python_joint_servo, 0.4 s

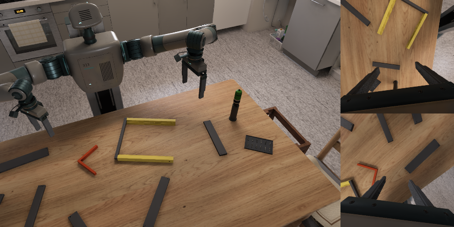R joints 106 68 -84 135 -71 100 -63, 403 -330 202, 0 1 -100, -75 -66 0, 81. L joints 121 61 -92 101 -69 111 -36, 521 402 327, 0 0 -100, -98 -17 0, 128. Torso joints 579. Base. Camera 1378 -40 1114, -66 25 -71, 37 93 -2
right.servo_j([1.848, 1.193, -1.460, 2.349, -1.235, 1.749, -1.100])
right.gripper.move(0.081)
left.servo_j([2.116, 1.059, -1.614, 1.770, -1.208, 1.934, -0.624])
left.gripper.move(0.128)
torso.move(0.579)
base.move(0.000, 0.000, 0.000)

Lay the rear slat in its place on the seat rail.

right.servo_j([1.744, 1.452, -1.491, 2.315, -1.387, 1.743, -1.124])
left.servo_j([2.115, 1.058, -1.614, 1.770, -1.209, 1.934, -0.624])
